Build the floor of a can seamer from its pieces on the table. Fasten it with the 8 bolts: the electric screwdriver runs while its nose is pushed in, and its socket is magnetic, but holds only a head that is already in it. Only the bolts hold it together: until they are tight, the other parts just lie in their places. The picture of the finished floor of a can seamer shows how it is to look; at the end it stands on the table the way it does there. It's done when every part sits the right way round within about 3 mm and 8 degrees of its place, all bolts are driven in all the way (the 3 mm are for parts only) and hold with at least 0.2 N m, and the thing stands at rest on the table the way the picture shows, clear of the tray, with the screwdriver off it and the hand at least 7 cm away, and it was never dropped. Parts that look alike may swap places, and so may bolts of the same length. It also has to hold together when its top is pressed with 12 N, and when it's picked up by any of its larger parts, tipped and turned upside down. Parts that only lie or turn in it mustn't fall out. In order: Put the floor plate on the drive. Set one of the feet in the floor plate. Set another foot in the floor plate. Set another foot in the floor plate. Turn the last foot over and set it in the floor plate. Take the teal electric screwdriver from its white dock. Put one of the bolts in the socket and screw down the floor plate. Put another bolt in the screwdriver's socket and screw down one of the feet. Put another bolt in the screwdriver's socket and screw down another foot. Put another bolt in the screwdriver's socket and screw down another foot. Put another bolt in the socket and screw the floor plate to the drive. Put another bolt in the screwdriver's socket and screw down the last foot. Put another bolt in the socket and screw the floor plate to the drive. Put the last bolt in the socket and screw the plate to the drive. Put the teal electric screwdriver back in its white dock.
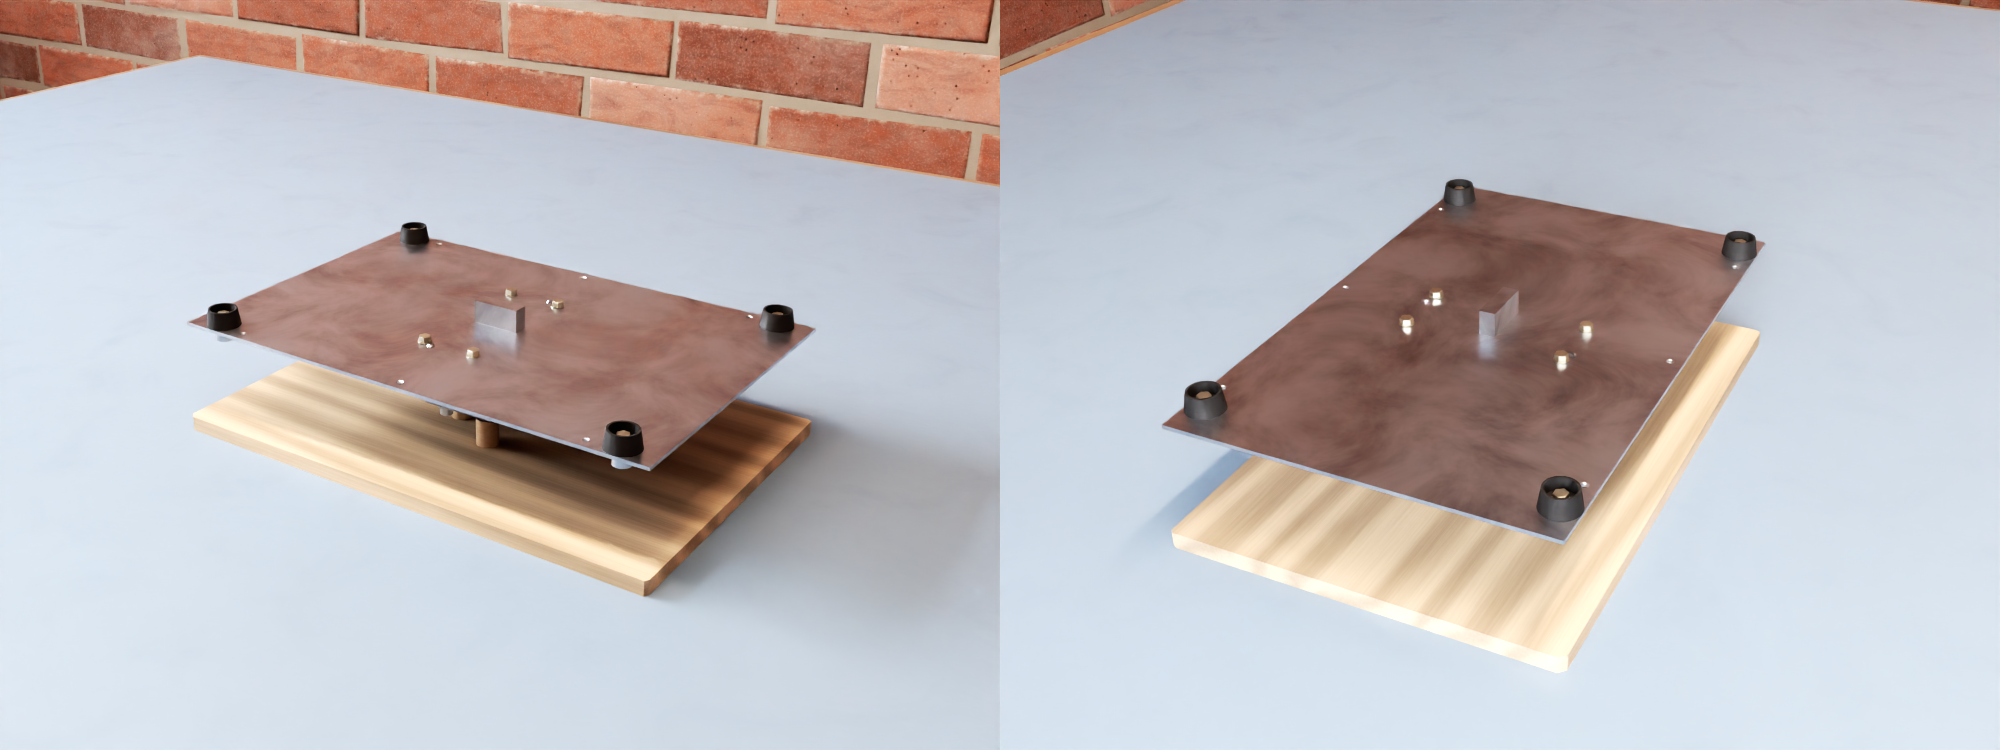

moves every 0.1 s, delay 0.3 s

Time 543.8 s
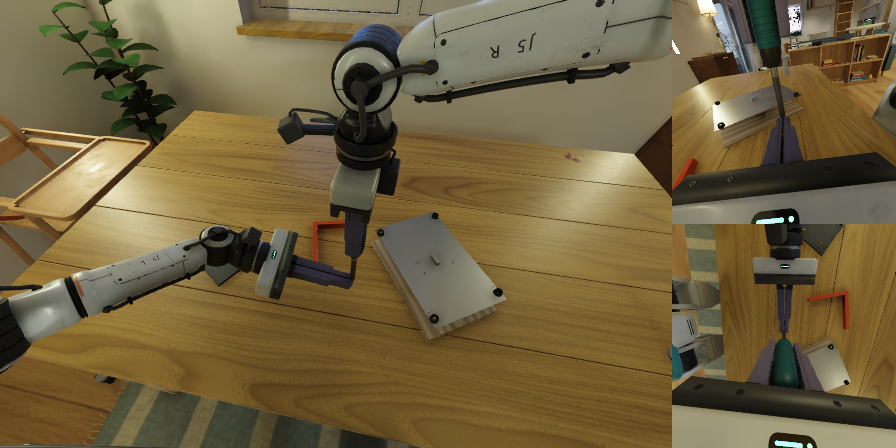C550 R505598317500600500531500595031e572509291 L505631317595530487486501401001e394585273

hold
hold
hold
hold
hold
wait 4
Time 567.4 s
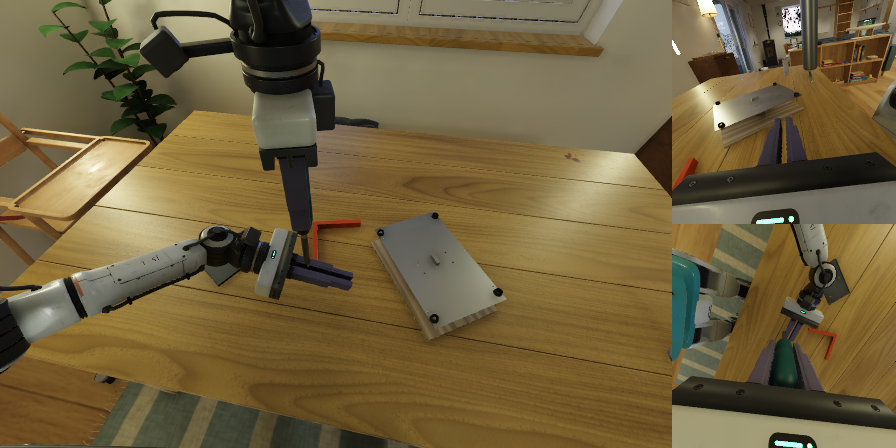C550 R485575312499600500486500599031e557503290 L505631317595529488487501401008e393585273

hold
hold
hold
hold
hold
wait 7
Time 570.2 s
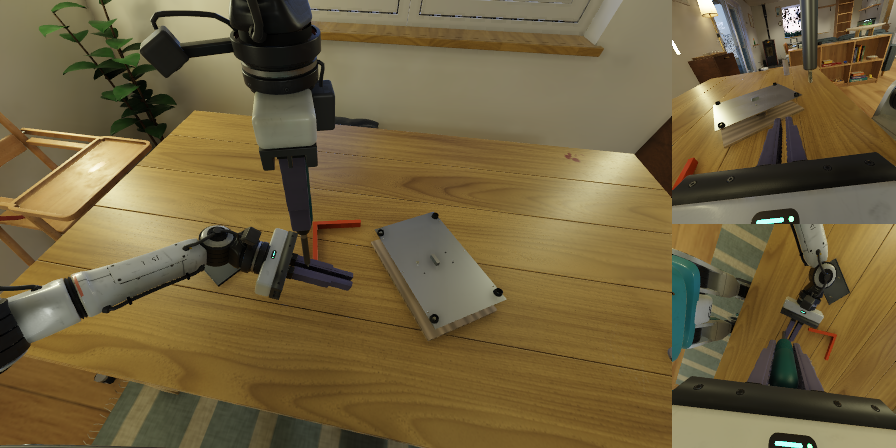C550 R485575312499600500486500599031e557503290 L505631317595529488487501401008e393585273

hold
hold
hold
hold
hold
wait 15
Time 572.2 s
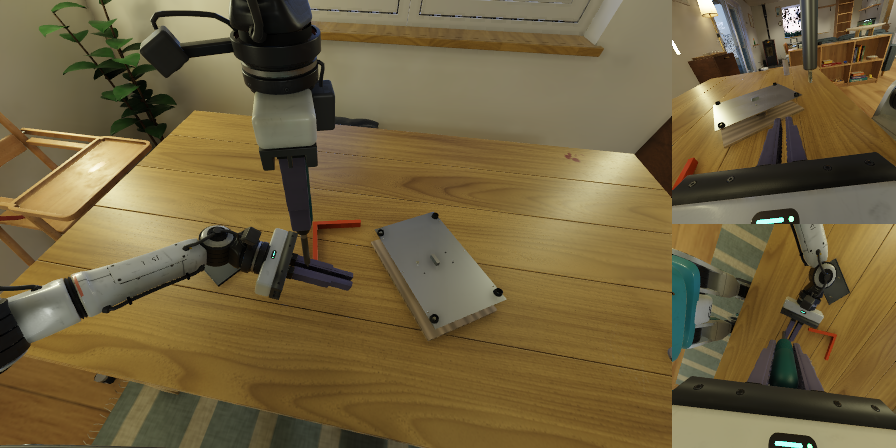C550 R485575312499600500486500599031e557503290 L505631317595529488487501401008e393585273

hold
hold
hold
hold
hold
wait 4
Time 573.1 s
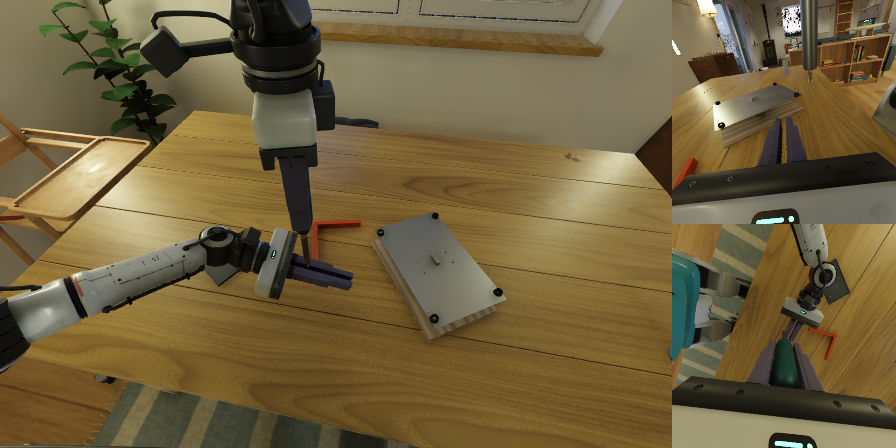C550 R485575312499600500486500599031e557503290 L505631317595529488487501401008e393585273

hold
hold
hold
hold
hold
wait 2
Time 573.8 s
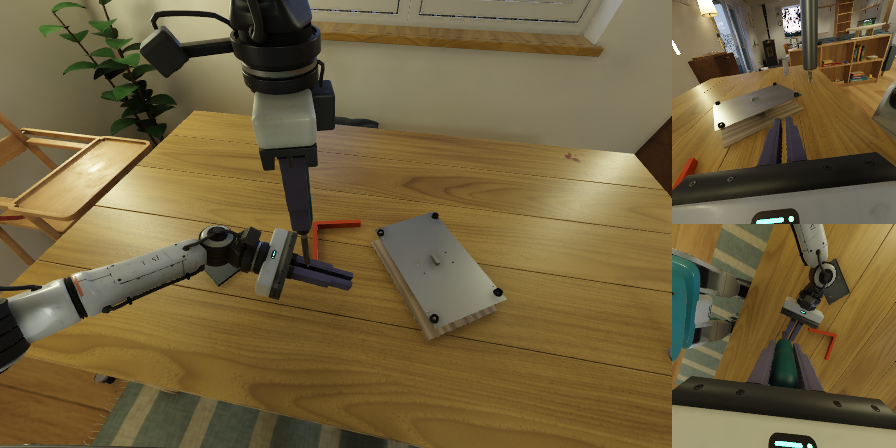C550 R485575312499600500486500599031e557503290 L505631317595529488487501401008e393585273

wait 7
R503499502500499500500 L499500500500499501500
R509501507500498500500 L496501502500497504500
R518504513500497500500e513502501 L492502504501494507500
R528506520500495500500 L488502506501491510500
R534508525500493500500 L485503506500489512500
R536509527500492500500 L483503508500488513500
R537508527500492499500 L482503508499488514500
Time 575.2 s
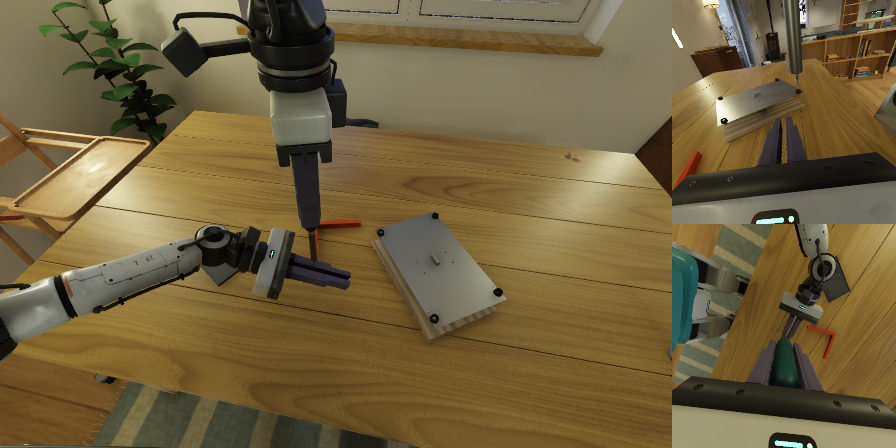C550 R491576316499600500482500598031e563505290 L502632318593537494493501400008e388580272

R537507527500492499500 L482503507499488514500
R537507528501493500500 L481503506498488514500
R537507527501493500500 L481503505497488513500
R537508527500493500500e516508498 L482502504496488513500e500468511
R537508527500492500500 L482502505495488513500
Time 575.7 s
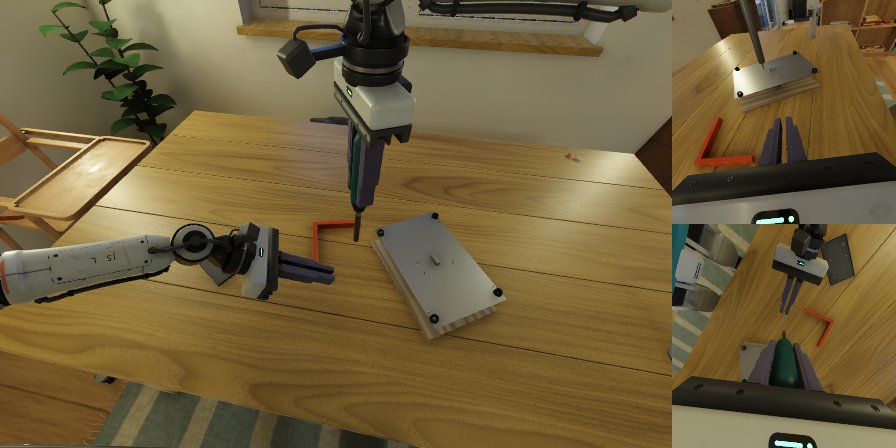C550 R510581331499600499468500595031e576512291 L493634322580559514515502401008e381562276

R536507528501492499500 L481503506495487513500
R537508529501493499500 L481503506495487513500
R537509529500493500500 L481502506494487513500
R538509528500492500500 L481502506493487513500
R538509528501492500500 L482501505493488513500
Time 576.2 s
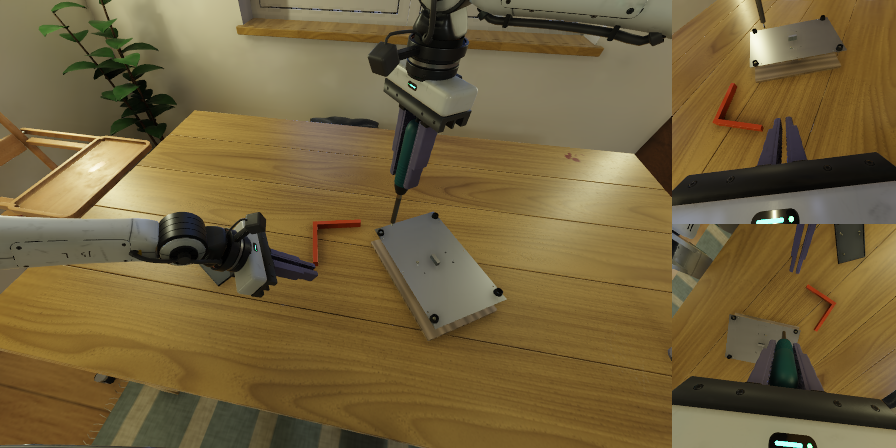C550 R529585344499600500456500590031e582516291 L484635324561575524535501406008e381552279

R538510527501493499500 L481501503493488512500
R536511526501493499500 L480501502492488511500
R530512523501494500500 L480501503491488511500
R524513519501496500500 L481501503491487511500
R517513515 L481500502491487510500
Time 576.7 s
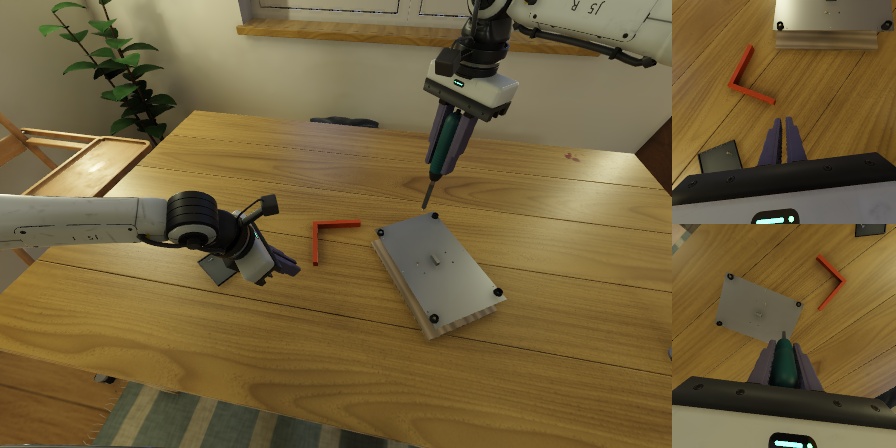C550 R551592361499600499443500582031e583525293 L472636327533591525558501418008e385548284

R511511510 L481500501491487509500
R505505505500500499500 L480500502490487508500
L481499502490486508500
R499499500 L481500502491486507500
L481501502491486506500
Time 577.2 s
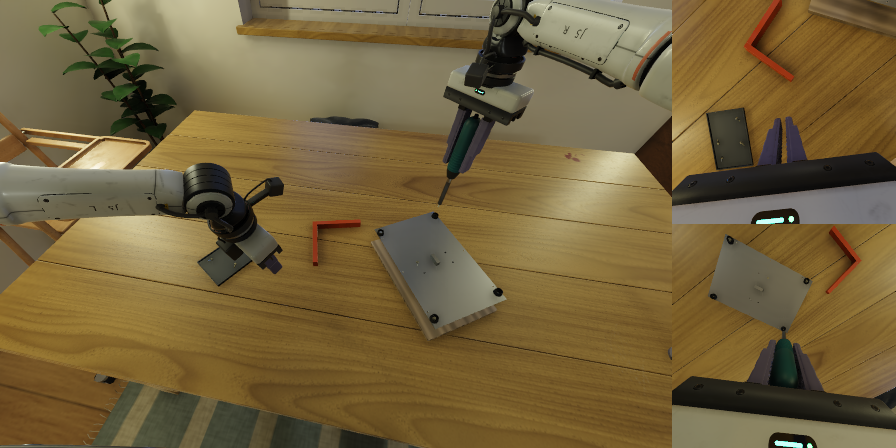C550 R562599369499600500439499579031e579531296 L462636329511598514576501435008e391546289

L479500502491484505500
L478500502493483504500
L478500504495483502500
L478500505496483501500
L477501506498482501500
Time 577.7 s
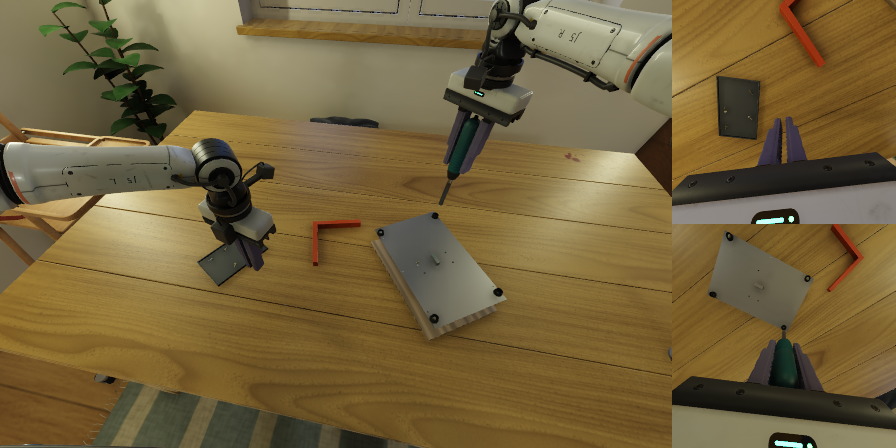C550 R562599370499600500439500579031e578531296 L451636330498600497591500459008e393545290

L477504506499482500500
L479510506500483500500
L483516505501486500500e496503496
L490520503501492500500
L496519502
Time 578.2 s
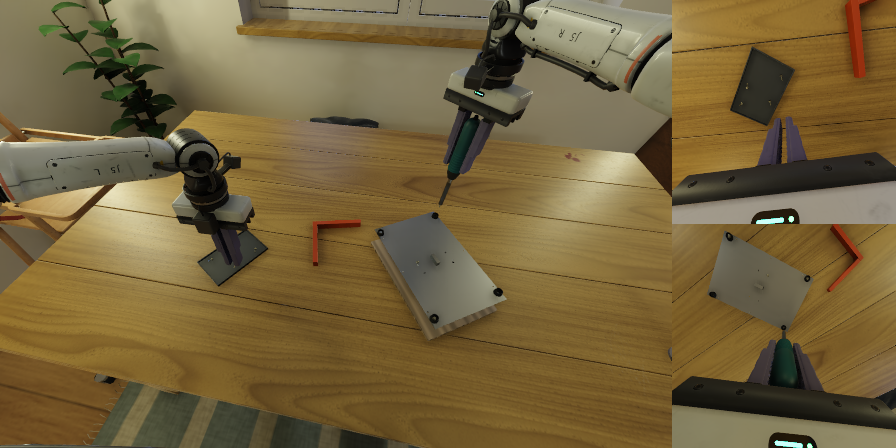C550 R562599370499600500439500579031e578531296 L440636333499600491599500488008e390546288

L499512500
L500502500500500500500
hold
hold
hold
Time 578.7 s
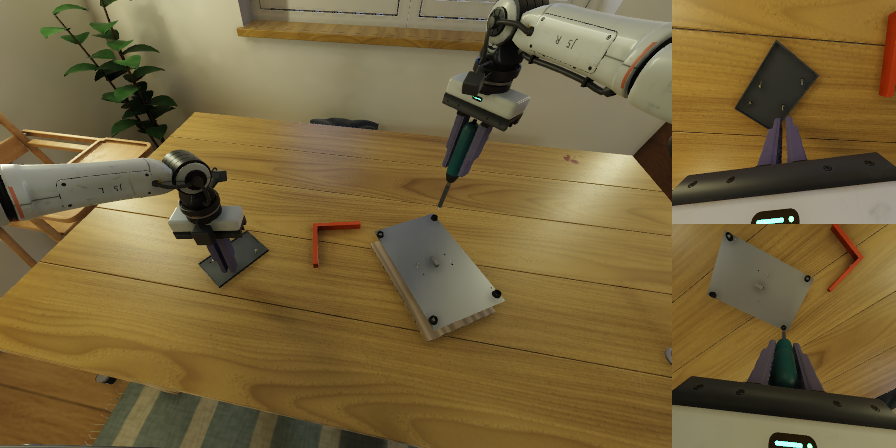C550 R562601369499600500439500579031e578532296 L435647334500600492600500502008e389551287

hold
hold
L500500500
hold
hold
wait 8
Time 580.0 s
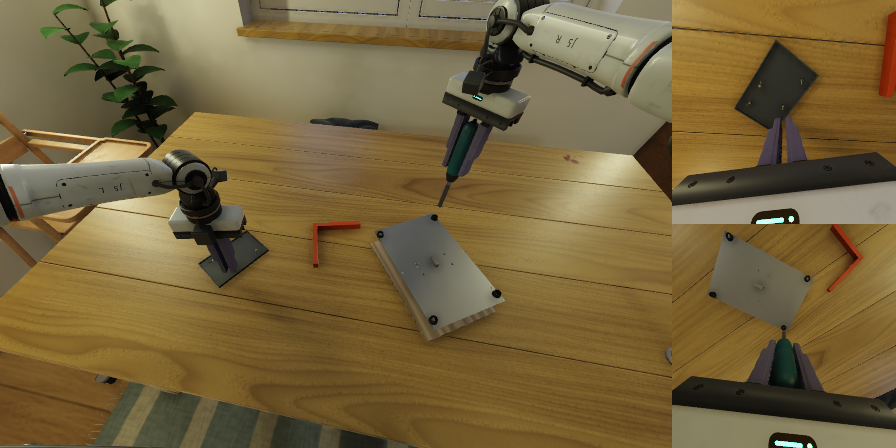C550 R562601370499600500439500579031e578532296 L435647334500600491600500502008e389551287

hold
hold
hold
hold
hold
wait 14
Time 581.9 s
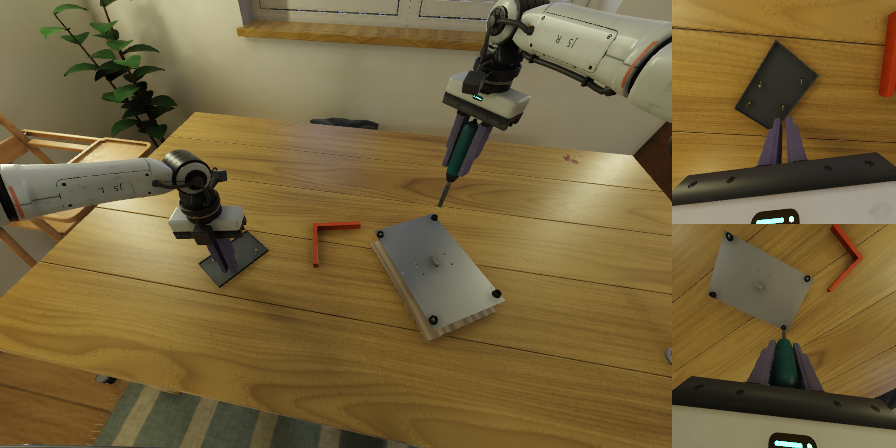C550 R562601370499600500439500579031e578532296 L435647334500600491600500502008e389551287

hold
hold
hold
hold
hold
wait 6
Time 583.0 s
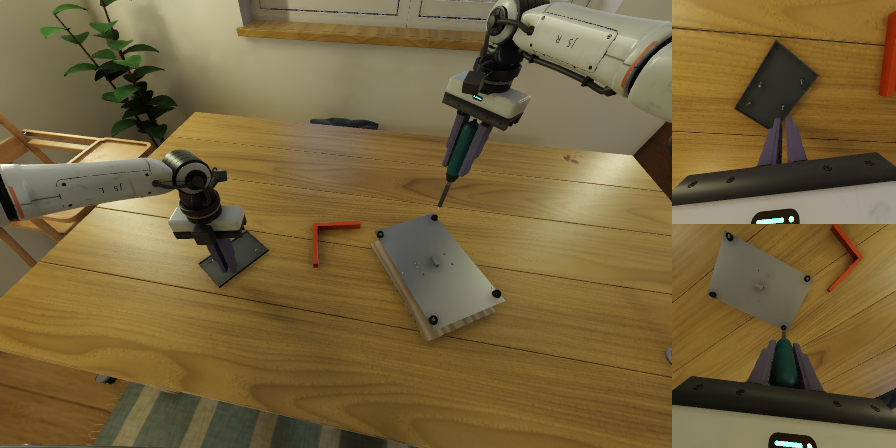C550 R562601370499600500439500579031e578532296 L435647334500600491600500502008e389551287

hold
hold
hold
hold
hold
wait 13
